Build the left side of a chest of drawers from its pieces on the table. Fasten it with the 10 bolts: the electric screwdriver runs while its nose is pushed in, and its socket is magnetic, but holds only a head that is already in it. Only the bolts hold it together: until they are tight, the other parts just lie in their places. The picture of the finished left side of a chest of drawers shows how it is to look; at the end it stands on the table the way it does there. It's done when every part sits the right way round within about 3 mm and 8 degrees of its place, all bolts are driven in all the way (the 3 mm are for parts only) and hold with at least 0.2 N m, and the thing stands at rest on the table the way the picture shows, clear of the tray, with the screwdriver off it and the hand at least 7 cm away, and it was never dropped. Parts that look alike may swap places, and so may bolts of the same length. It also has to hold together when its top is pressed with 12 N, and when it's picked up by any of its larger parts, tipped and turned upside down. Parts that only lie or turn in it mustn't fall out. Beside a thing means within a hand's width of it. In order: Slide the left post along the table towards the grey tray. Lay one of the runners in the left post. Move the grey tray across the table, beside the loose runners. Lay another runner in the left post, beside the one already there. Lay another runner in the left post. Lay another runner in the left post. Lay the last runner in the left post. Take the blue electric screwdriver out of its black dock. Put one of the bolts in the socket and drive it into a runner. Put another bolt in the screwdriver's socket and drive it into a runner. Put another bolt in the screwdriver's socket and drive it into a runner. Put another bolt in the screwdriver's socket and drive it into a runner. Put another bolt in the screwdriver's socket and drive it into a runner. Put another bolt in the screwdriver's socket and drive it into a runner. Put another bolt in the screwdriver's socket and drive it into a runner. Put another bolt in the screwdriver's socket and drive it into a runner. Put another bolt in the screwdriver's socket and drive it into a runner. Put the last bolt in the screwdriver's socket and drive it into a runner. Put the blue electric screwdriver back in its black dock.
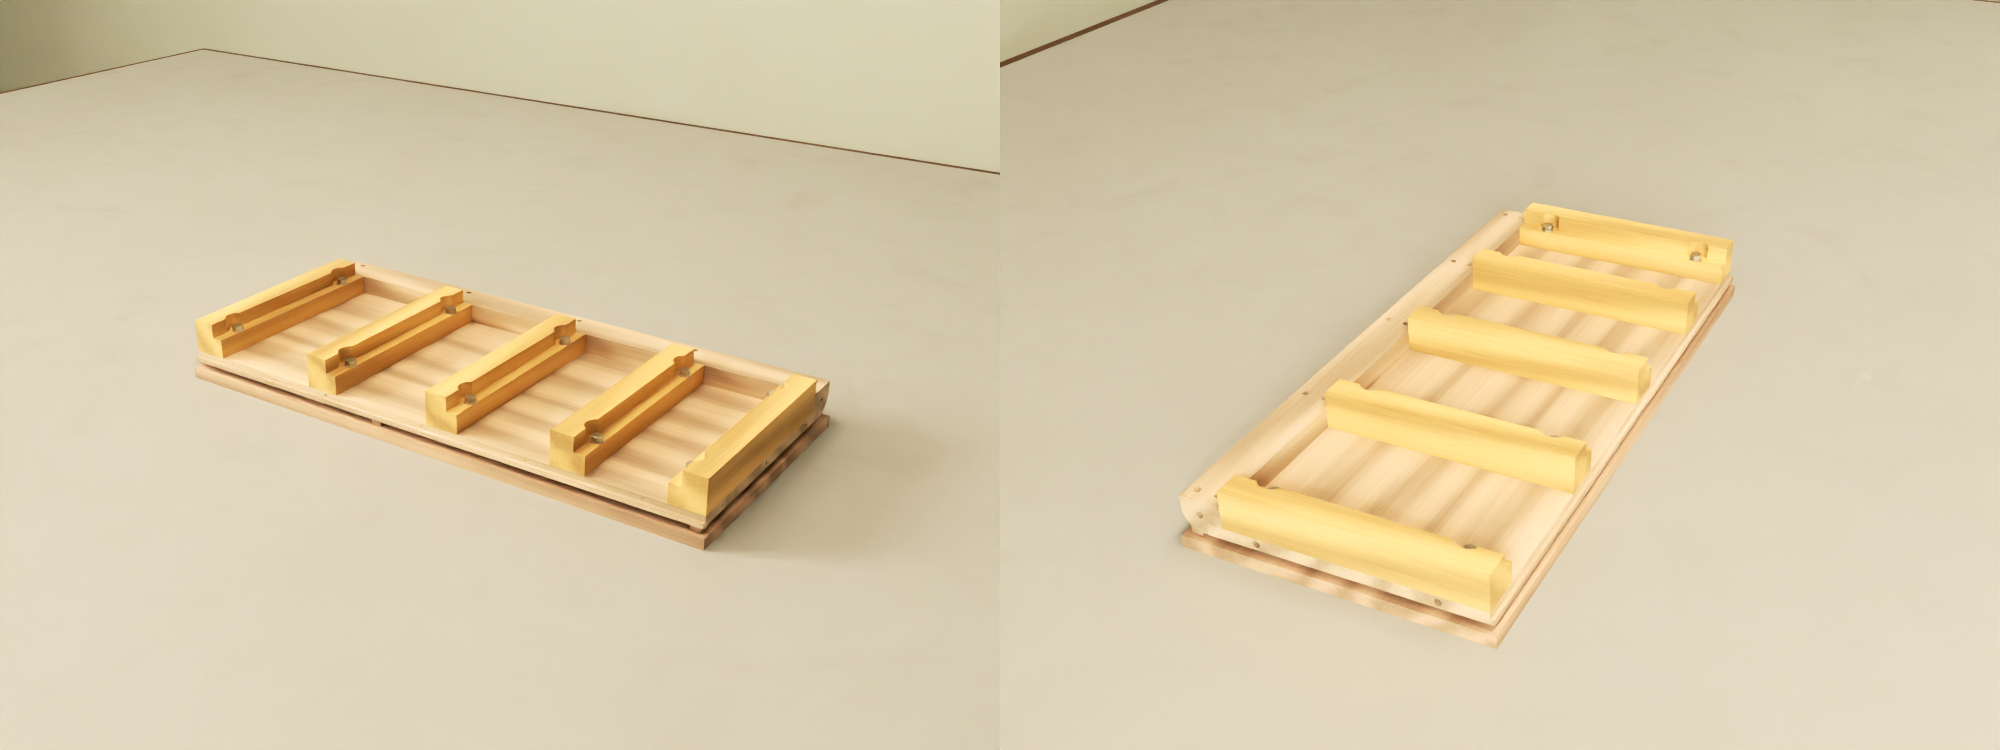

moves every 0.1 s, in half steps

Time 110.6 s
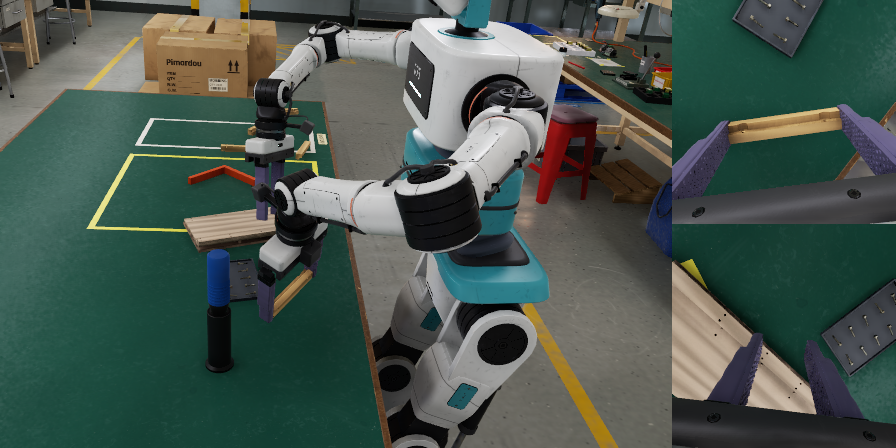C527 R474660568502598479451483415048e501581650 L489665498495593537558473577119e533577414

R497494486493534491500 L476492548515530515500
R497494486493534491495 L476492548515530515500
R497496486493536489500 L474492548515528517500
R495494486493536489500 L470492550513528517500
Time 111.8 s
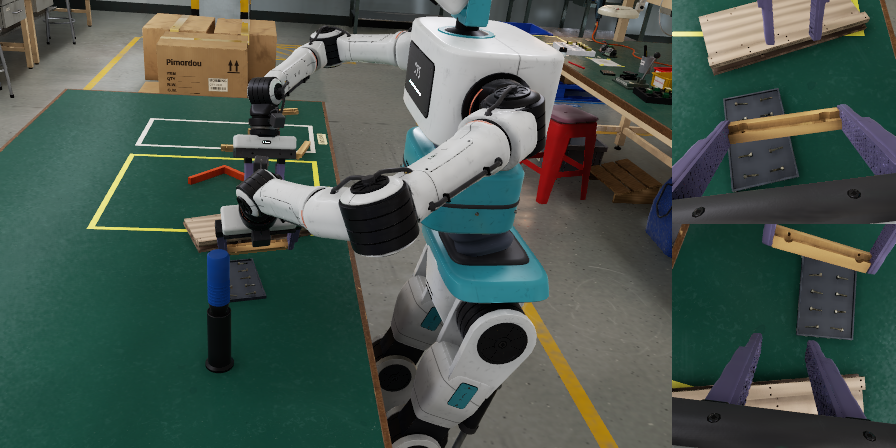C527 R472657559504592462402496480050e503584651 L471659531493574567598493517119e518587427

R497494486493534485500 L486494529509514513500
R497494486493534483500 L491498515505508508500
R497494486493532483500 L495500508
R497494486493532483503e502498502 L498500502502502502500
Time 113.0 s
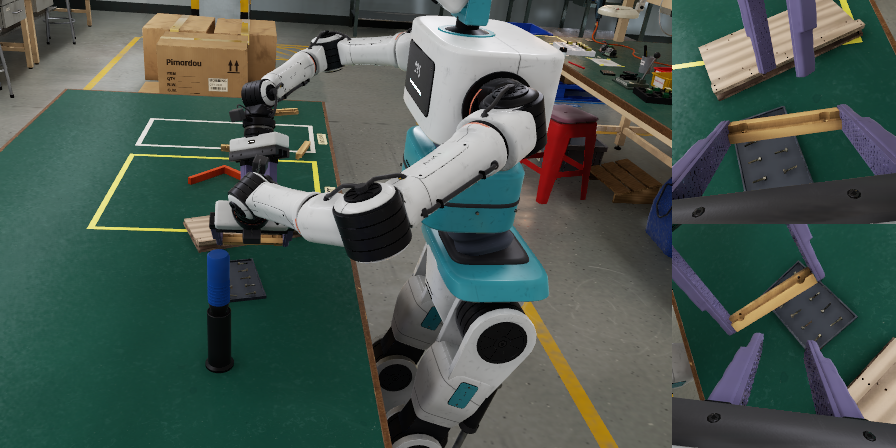C527 R470654550506583445422538549047e504587651 L469659535494570571600500509119e517590429

R497494486494530479500
R497494486494530477500
R497494486494530477500
R497494486494528477500
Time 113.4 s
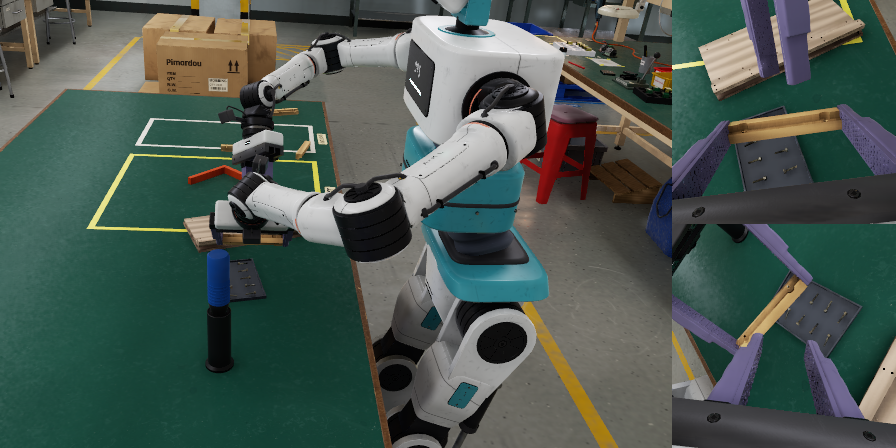C527 R470652547506579439443553563048e504588650 L469659535494570571600500509119e517590429

R497494486494528477500e498498500
R497492486494528475500
R497492486494528475500
R497492486494528477500
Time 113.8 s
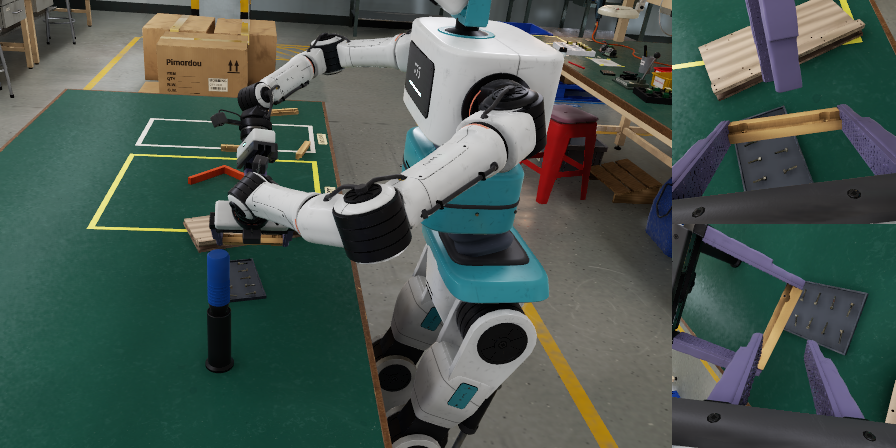C527 R469651543507575434469564570048e503588650 L469659535494570571600500509119e517590429

R497494488494526477500
R497496490494524479500
R497498490495518484500
R500498494497510490500
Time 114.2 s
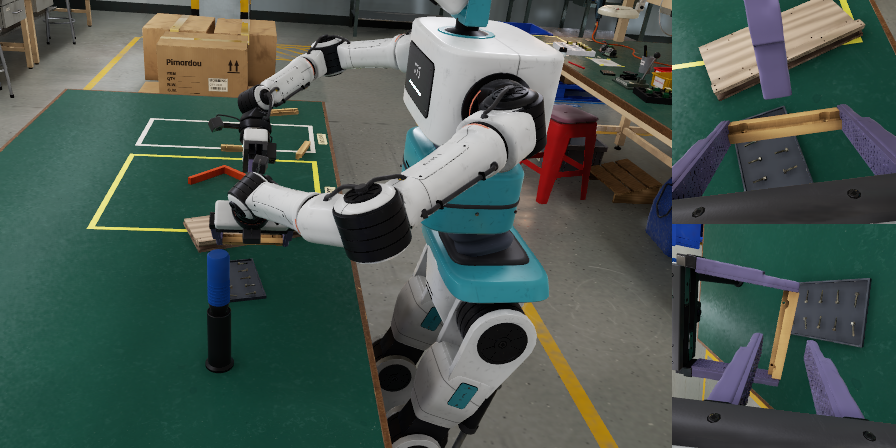C527 R469650541507571430492570571048e504589650 L469659535494570571600500509119e517590429

hold
hold
R500500500500500500500
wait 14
R500502498
R500506494
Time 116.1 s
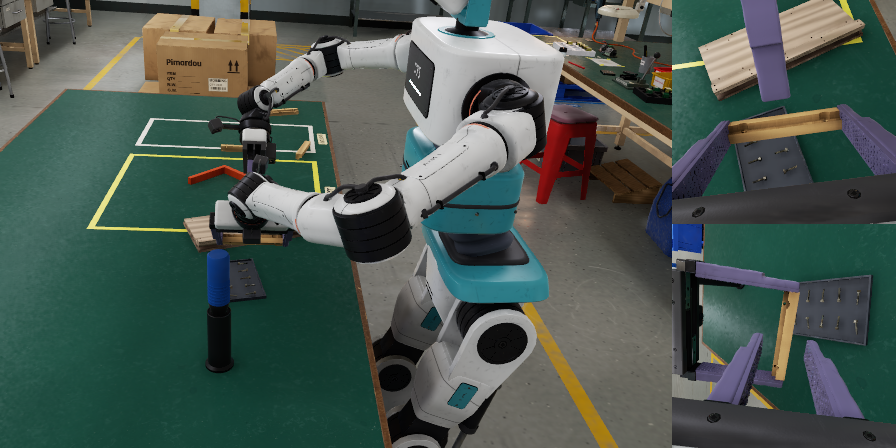C527 R469650540507571429494571570048e504589650 L469659535494570571600500509119e517590429

R501514486
R502520480502500500500
R504524478
R504526476
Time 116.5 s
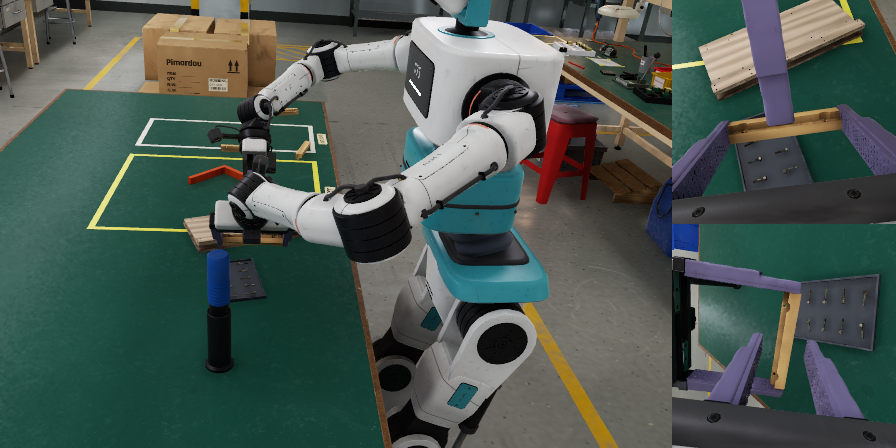C527 R470655536507571430494570571048e502591647 L469659535494570571600500509119e517590429

R504524478
R503516484
R501510492502502500500
R500504496
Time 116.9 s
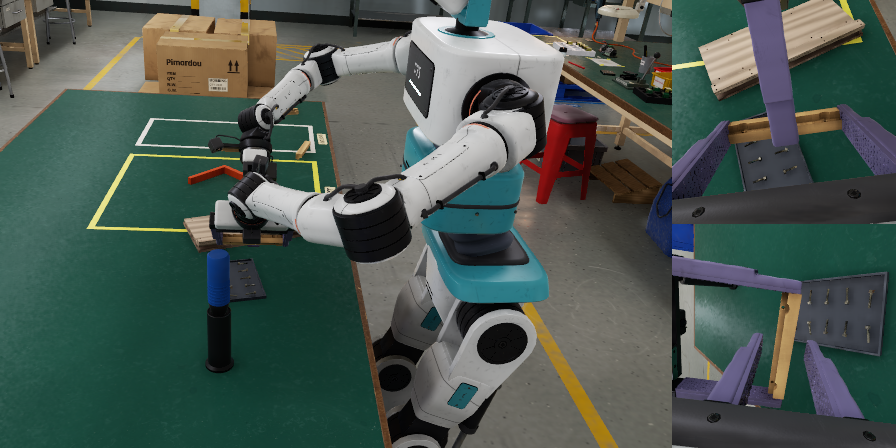C527 R470658533506572431495570572048e500593644 L469659535494570571600500509119e517590429

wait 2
R500500500500500500460
R500500500500500500460
R500500500500500500460
hold
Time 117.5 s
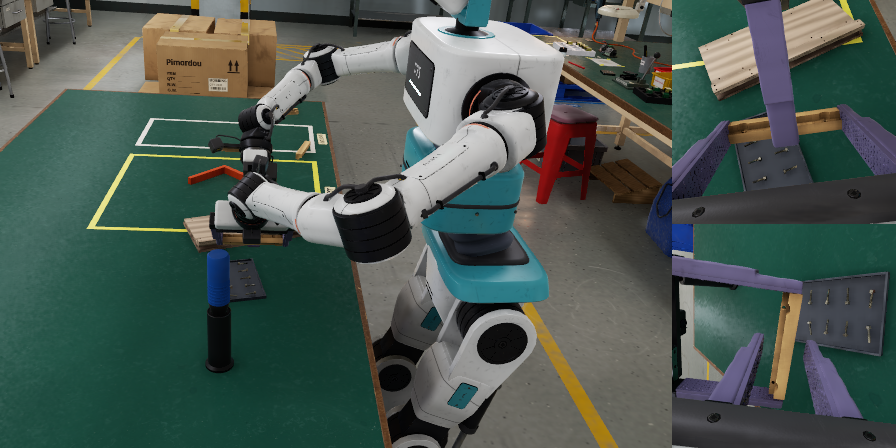C527 R470658533506572431495570572036e500593644 L469659535494570571600500509119e517590429

R500500500500500500464
hold
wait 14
L500500500500500500515
hold
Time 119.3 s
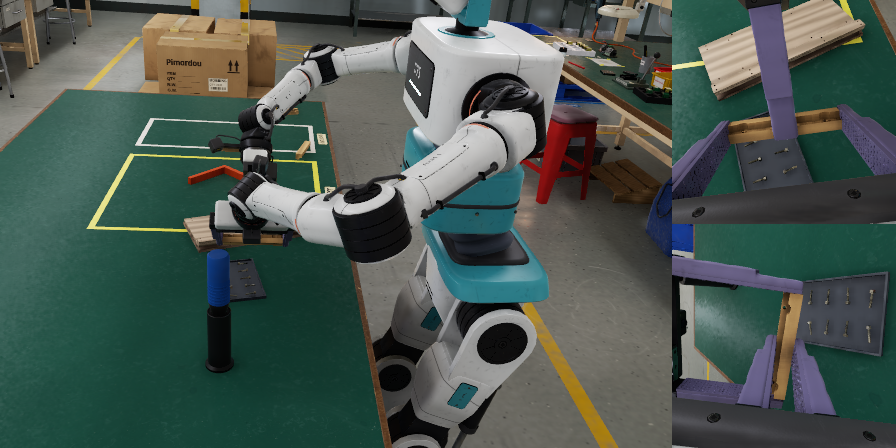C527 R470658533506572431495570572018e500593644 L469659535494570571600500509121e517590429

hold
hold
hold
L500496496
L501488490
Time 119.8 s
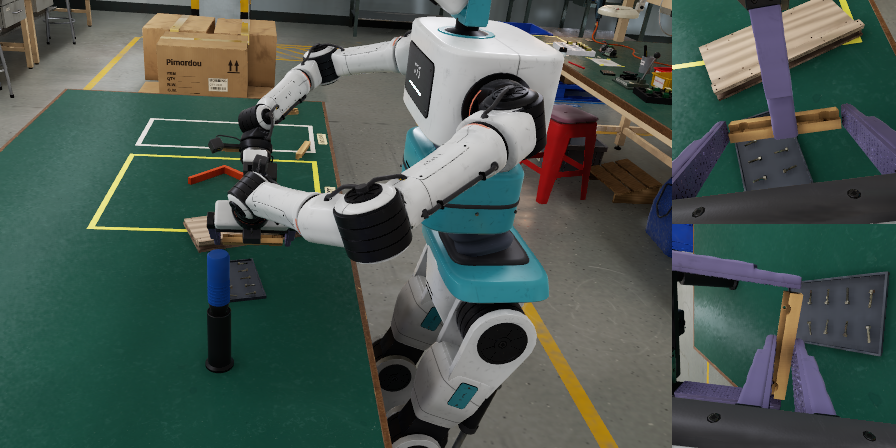C527 R470658533506572431495570572018e500593644 L469658535494570571600500509128e517590429

L502476478
L503466464498498500485
R498500502 L500458448496490498500
R495500508504504496500 L493452435494480498470
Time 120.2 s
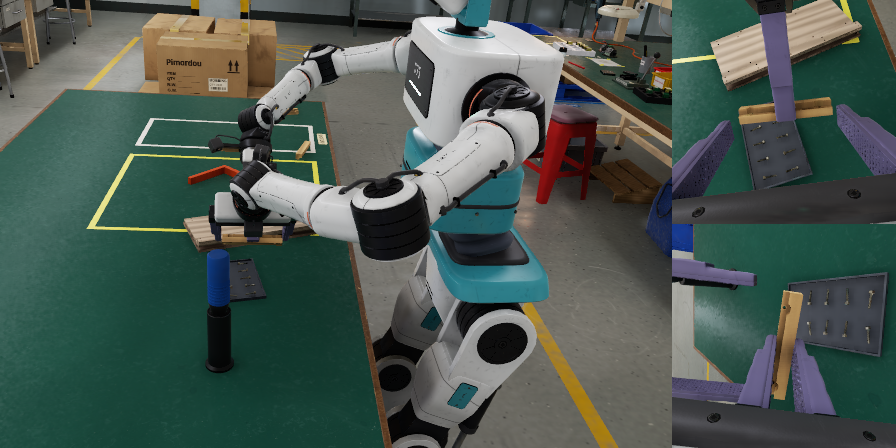C527 R470658533506572431495569572018e500593644 L469650525490572569599499515107e522586423

R491502517509510493500 L486452431492472495500
R486502529513516489500 L483458432492466495484
R481504539517520487500 L483464436492464495500
R478504542519522486500 L483464438494464496487e536464475
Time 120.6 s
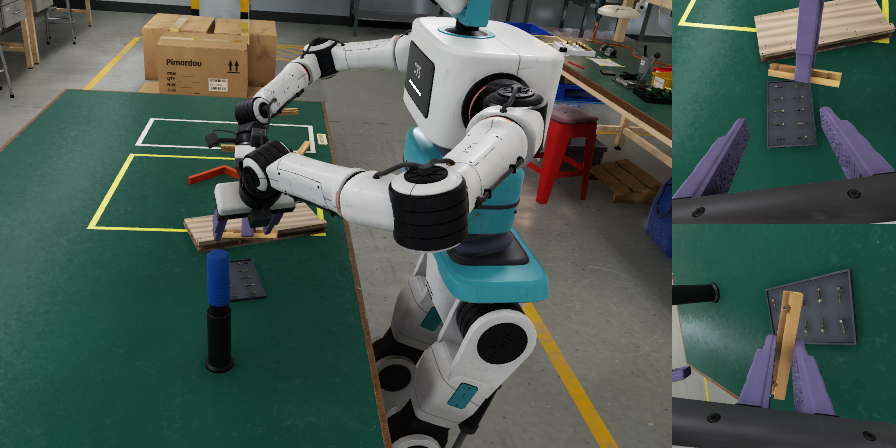C527 R466658540504578438511561578018e499589644 L465641510476576560592498540072e531577415

R478506544521524484500e492470499 L483462436494464496500
R478506544521526484500 L485464439494464498486
R478504544521526486500 L487464439494464498500
R480506545521526486500 L485464437496464500494
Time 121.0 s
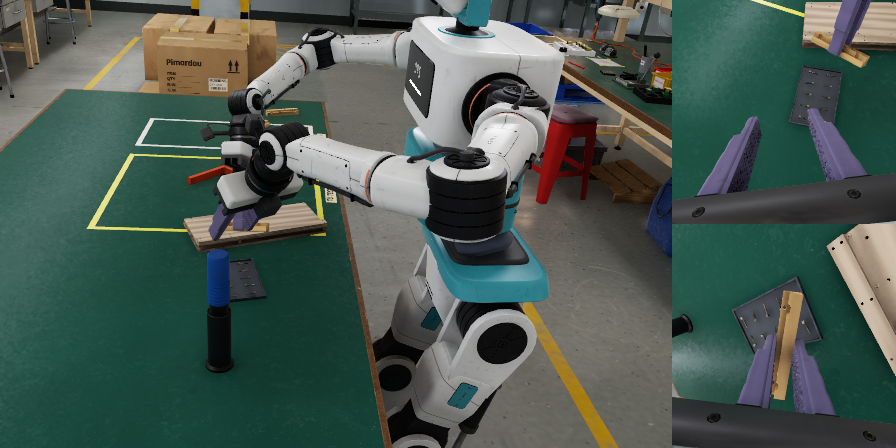C527 R462659550503587450533546582018e498584644 L462632496462579548577498564048e539571410

R478504544521526488500 L483462436498462500500
R480504545521526490500 L485462437498462500500
R480502547519528490500 L487462437500464502500
R480504547519528490500 L487466437500464504500
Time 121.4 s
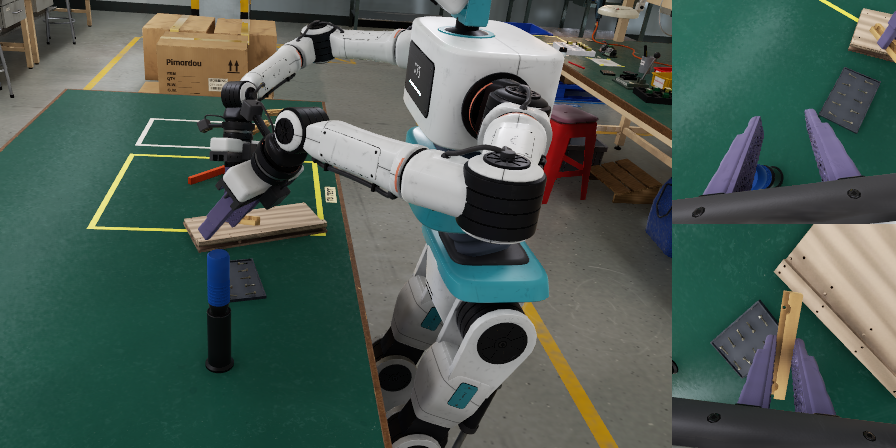C527 R457660560502593463554530579018e497580644 L459624482449578535556499583048e548569407

R478504544521528492500 L487468441500466504500
R478504542521528494500 L486470445502468504500
R480504543521530494500 L492476455502474502500
R480506545521530494500 L496484470500482502500
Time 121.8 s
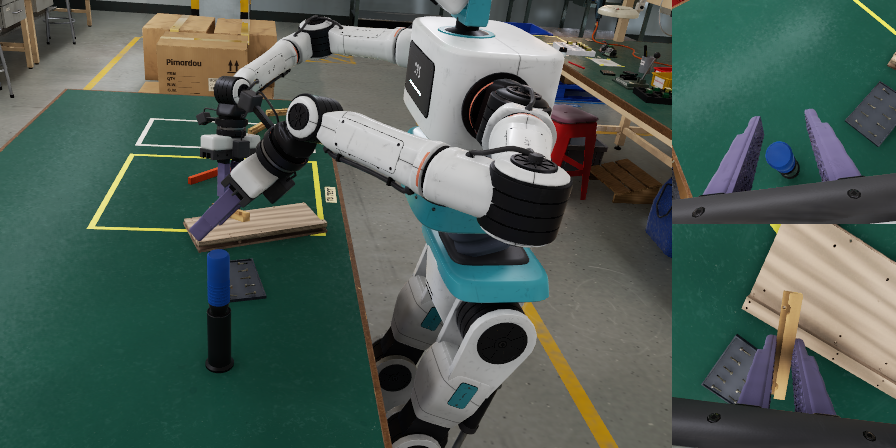C527 R453661569501597478572515568018e496577642 L456618471440577524536500593048e554569405

R478504544520530496500 L497492486
R476504544520530498500 L498500494500498500500
R478506544520530498500
R480510547520530498500
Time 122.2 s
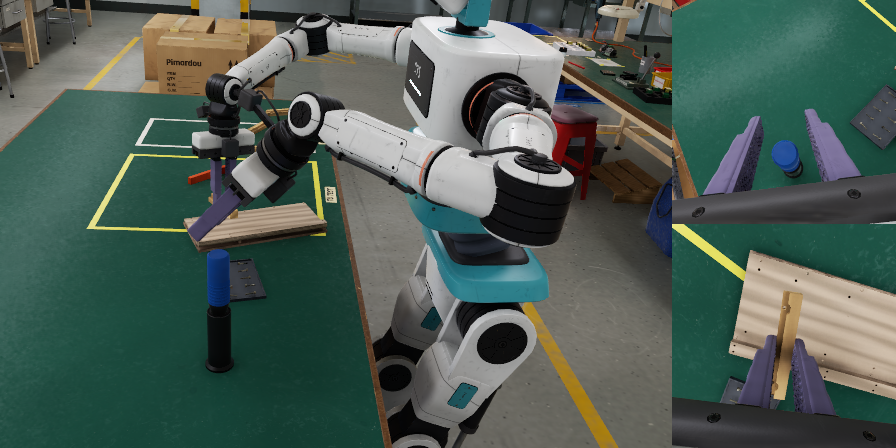C527 R448662579500600493586503551018e494575639 L456618469439576522534500594048e555569405

R485520539516524499500e491496485
R490532523510514499500
R495532510504506500500
R498524502502502500500
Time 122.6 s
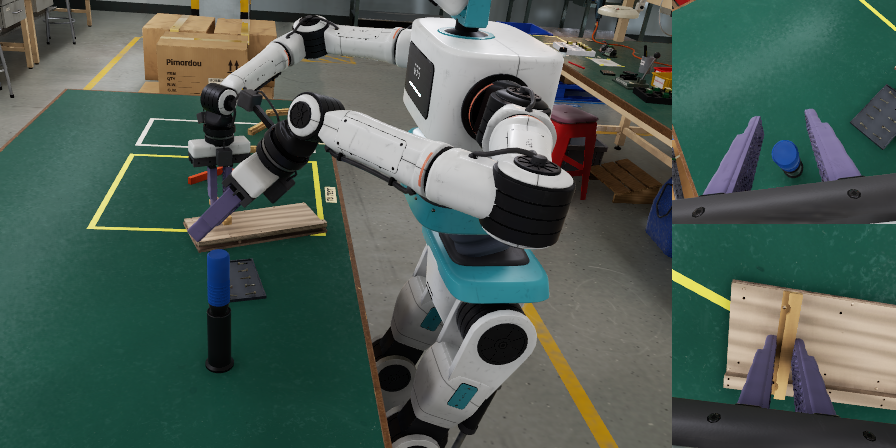C527 R446668583501600499591500542018e492576637 L456618469439576522535500594048e555569405

R500512500
R500504500
hold
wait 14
R500504500
